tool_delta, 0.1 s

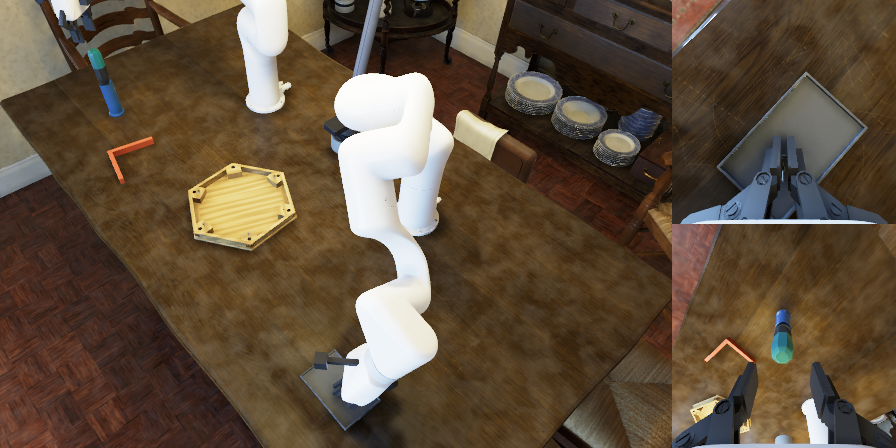R -700 799 1368, -1 100 0, 20 0 98, 56. L 18 1052 444, -45 89 7, 13 -1 99, 6. Camera 1084, 0 77 64, 100 0 0

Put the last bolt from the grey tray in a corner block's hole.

R500500500 L500499499500500500515
